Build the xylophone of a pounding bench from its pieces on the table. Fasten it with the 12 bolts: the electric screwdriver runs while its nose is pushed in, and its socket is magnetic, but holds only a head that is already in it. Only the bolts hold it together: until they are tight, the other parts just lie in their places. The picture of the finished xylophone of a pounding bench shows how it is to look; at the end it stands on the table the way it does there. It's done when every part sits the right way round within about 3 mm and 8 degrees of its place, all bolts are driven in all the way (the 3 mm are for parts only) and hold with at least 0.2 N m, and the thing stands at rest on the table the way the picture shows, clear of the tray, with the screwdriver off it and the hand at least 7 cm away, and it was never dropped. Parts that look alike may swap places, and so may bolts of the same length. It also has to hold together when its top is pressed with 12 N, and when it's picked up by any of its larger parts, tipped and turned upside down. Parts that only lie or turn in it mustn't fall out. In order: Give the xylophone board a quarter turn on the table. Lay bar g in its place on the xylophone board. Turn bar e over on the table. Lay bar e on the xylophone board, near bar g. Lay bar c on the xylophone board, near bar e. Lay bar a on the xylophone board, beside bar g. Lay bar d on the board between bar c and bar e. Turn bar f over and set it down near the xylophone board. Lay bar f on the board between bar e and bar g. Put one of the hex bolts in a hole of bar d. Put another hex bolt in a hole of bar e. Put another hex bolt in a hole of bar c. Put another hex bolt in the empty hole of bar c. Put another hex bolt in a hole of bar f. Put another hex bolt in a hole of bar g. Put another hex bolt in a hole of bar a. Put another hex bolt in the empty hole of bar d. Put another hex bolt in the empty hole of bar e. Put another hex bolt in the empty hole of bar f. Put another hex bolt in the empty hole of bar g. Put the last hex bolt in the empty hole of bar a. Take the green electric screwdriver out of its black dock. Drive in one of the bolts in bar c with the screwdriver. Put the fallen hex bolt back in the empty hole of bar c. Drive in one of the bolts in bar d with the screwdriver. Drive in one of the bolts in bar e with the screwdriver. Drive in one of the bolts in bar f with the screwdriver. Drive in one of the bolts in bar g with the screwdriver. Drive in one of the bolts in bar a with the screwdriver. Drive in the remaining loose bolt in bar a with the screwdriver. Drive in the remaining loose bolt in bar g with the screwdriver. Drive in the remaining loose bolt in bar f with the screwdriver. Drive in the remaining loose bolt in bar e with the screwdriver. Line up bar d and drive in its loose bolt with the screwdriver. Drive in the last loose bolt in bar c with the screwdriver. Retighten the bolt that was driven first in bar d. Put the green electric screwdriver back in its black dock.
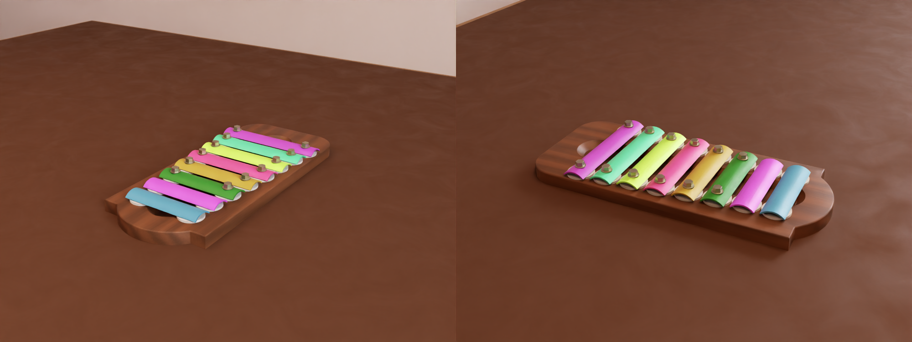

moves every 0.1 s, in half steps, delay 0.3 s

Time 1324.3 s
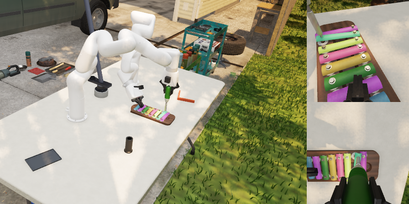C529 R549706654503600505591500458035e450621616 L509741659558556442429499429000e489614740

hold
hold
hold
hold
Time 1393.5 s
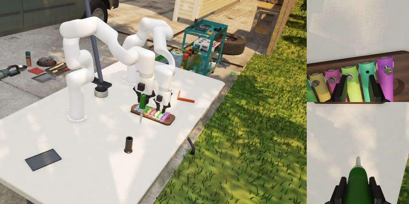C529 R509692589502600504591500458035e410610622 L542742653499600501583501444034e511622734

L472460509518542483500
L462478511522560476490
R506498508 L454496514523570470500
R513500523 L454500514521572467496
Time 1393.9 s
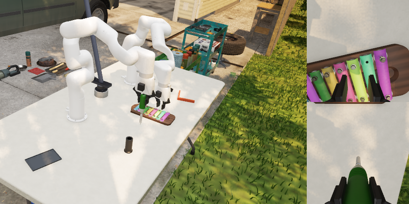C529 R509692589502600504591500458035e410610622 L540733653504600505576501435030e507620736

R524502544 L457500512516570463500
R535502561 L453500512512572461496
R540502572 L453498509507572460500
R543502575 L453498509500572460496
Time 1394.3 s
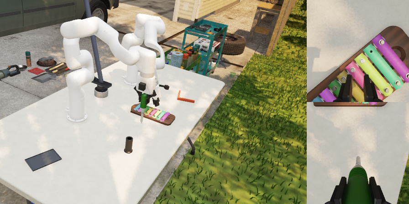C529 R511692592502600505591500458035e411610622 L531731656530595512536500407019e500617737

R543502575 L452498508495572460500
R546504577 L452500508491572461500
R545504576 L454500507486568464500
R545506578 L452502508482566469497
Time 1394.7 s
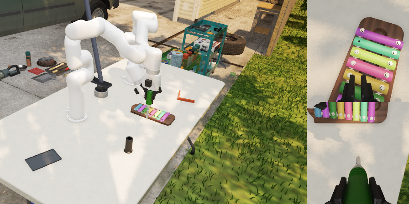C529 R520693607501600504591501458035e415610621 L522731658557581491484500401010e492614742

R544504581 L460510505483556475500
R545504578 L473522503487538484500
R544502574 L487532502492520491500
R544502577 L493532500
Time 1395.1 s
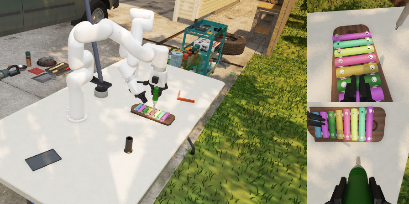C529 R529694623501600504591501458035e423611618 L512731659562563453440500420004e486612749

R545504578e556520487 L496524501
R543508575 L499510498500500500500
R537510559
R528514549
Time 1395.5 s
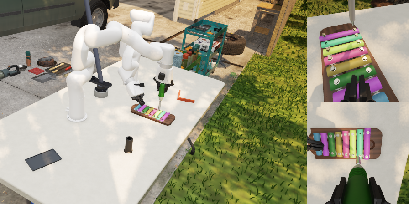C529 R539695640501600505591501458035e433614616 L510737660558557443430500429004e488613745

R517520537
R514522529
R512520521
R507516510
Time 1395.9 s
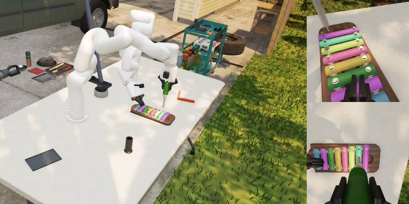C529 R546698652501600504591501458035e444618615 L509738660558557442430500429004e488613743

R501514502
R498516501
R498512501
hold
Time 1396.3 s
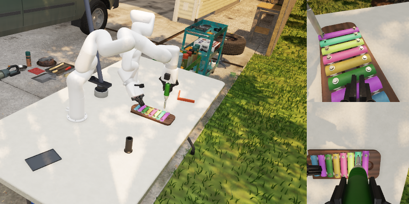C529 R548703655502600505591500458035e448621616 L509738660558557442430500429004e488613743

hold
hold
hold
hold
hold
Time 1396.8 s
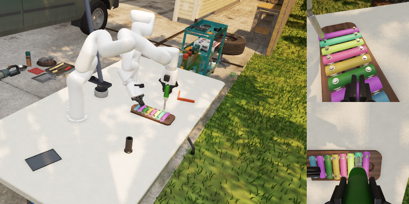C529 R547705655502600505591500458035e449621616 L509738660558557442430500429004e488613743

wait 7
L503502501
L503508501
L503512501
L500510500
L499508498
L497508499
L498508501
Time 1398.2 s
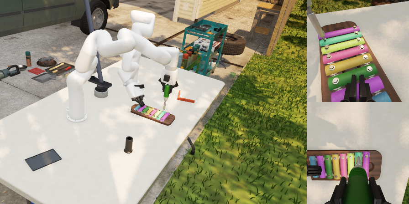C529 R547705655502600505591501458035e449621616 L510740660558557443430500429004e489614742

L499508503
hold
L499508503
L499508503503500501497
